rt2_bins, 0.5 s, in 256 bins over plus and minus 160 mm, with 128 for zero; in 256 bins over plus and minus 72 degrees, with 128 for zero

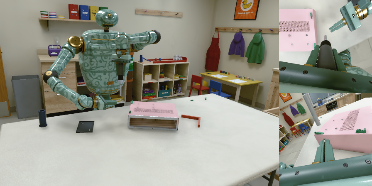R 443 -85 134, -3 99 -15, 99 1 -13, 2. L 438 -40 321, 1 0 -100, -71 -70 0, 33. Base. Camera 1627 -563 600, -83 47 -30, 48 88 4

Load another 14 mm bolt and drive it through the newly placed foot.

0 128 150 131 135 117 129 246 128 124 128 128 128 128 255 128 128 128
